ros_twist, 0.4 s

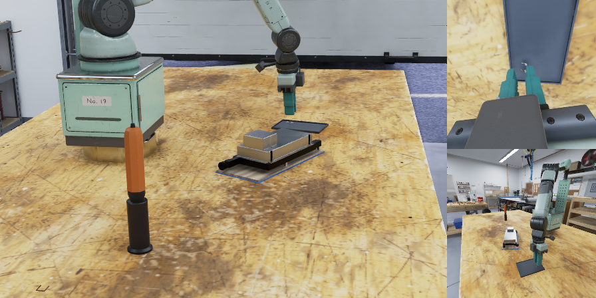R 430 327 48, 5 14 -99, -9 -99 -15, 16. Camera 637 -1728 570, -19 94 -30, 98 19 -2

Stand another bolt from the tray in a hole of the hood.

twist: {linear: {x: 0.000, y: 0.004, z: -0.029}, angular: {x: -0.26, y: 0.13, z: -0.52}}
gripper: {position: 0.016}
